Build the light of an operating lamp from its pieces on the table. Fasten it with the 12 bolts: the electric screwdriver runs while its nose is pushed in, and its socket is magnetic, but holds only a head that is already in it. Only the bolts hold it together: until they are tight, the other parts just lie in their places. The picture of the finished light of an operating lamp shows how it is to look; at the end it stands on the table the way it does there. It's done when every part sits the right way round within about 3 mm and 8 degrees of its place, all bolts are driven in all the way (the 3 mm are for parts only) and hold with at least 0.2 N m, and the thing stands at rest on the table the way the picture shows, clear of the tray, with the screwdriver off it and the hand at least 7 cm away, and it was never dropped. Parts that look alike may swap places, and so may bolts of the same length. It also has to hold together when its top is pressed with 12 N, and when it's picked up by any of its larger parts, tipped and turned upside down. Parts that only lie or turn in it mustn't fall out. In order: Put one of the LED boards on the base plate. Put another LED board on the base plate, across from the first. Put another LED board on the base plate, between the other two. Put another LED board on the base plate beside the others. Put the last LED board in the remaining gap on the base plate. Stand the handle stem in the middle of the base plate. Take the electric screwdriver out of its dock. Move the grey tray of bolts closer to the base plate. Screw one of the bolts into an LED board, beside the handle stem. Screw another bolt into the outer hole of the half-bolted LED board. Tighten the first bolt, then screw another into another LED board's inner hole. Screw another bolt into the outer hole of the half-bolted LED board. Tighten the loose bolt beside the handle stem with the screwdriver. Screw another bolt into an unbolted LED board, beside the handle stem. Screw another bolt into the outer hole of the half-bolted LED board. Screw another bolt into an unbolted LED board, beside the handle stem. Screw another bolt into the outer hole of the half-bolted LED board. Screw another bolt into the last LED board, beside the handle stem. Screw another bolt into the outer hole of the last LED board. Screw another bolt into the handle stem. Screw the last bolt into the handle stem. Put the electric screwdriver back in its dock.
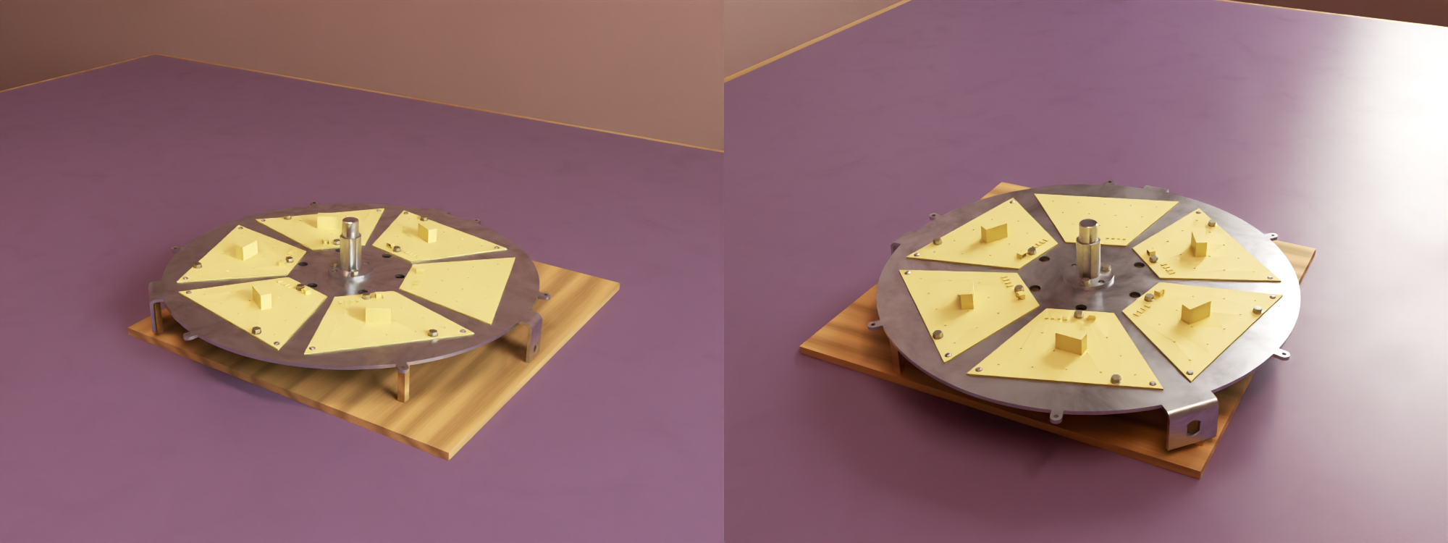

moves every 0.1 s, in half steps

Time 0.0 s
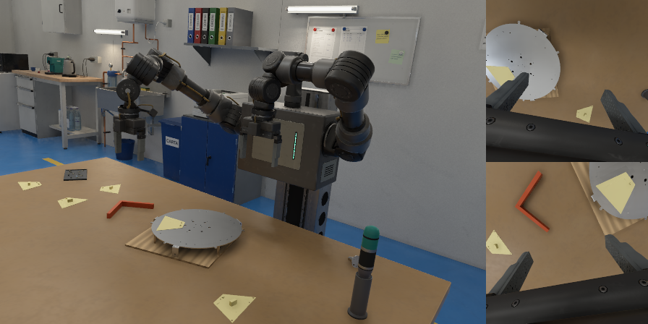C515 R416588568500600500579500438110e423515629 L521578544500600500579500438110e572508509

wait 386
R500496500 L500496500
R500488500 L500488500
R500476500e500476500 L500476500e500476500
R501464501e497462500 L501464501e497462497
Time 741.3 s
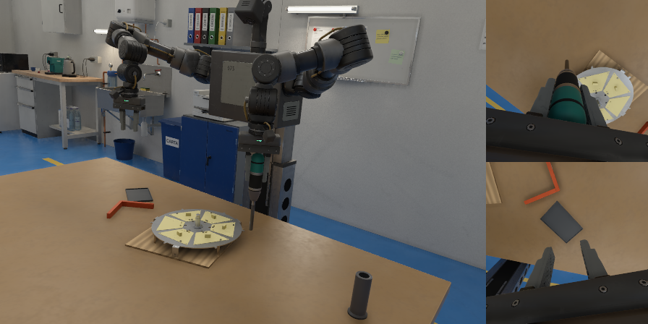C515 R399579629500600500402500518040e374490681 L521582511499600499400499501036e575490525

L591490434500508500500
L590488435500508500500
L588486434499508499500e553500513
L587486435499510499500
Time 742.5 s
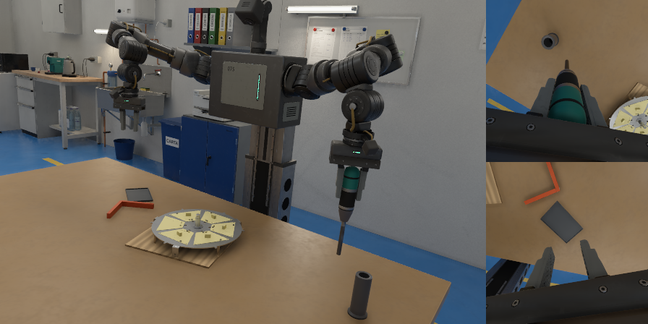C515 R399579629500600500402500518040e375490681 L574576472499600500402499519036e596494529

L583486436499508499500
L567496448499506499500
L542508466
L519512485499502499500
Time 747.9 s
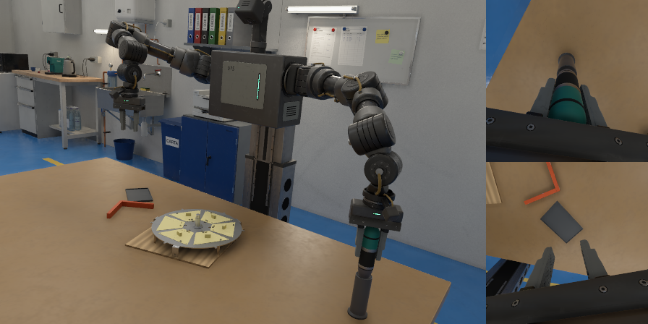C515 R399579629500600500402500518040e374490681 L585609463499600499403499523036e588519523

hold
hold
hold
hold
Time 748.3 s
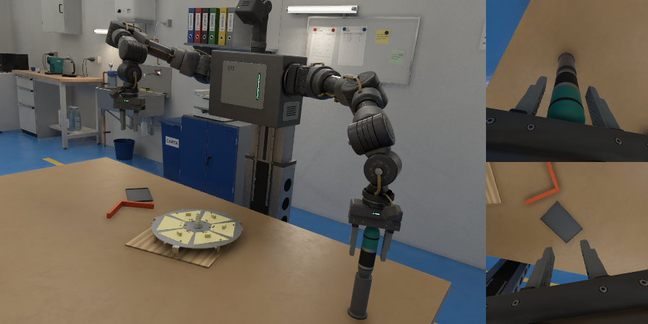C515 R399579629500600500402500518040e374490681 L585609463499600498403499523060e588519523

hold
L501488501
L501466501
L501442501
L500420500
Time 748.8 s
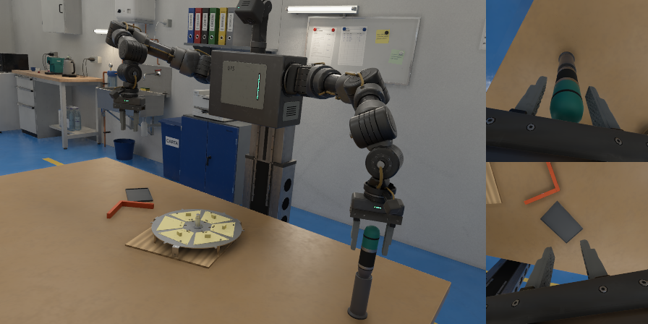C515 R399579629500600500402500518040e374490681 L585603463499600498403499523060e589516524

L500410500
L499404501
L500416503
L499434501
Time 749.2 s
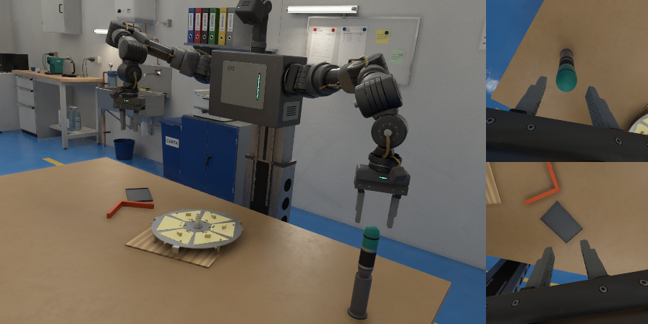C515 R399579629500600500402500518040e374490681 L585588463499600498403499523060e590506525

L500460500501500499500
L500482500
hold
hold
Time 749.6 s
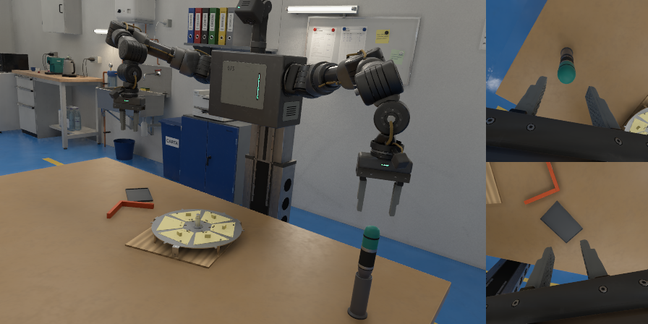C515 R399579629500600500402500518040e374490681 L585580463500600499403500523060e588503525

hold
hold
hold
hold
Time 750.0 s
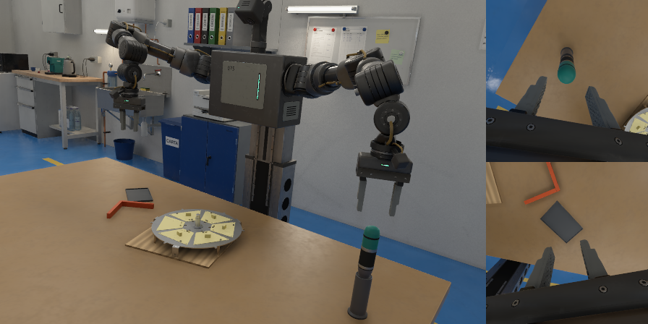C515 R399579629500600500402500518040e374490681 L585580463500600499403500523060e588503525

hold
hold
hold
hold
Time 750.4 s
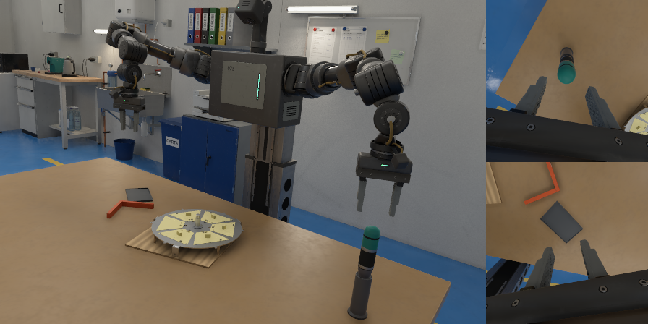C515 R399579629500600500402500518040e374490681 L585581463500600499403500523060e588504525

done
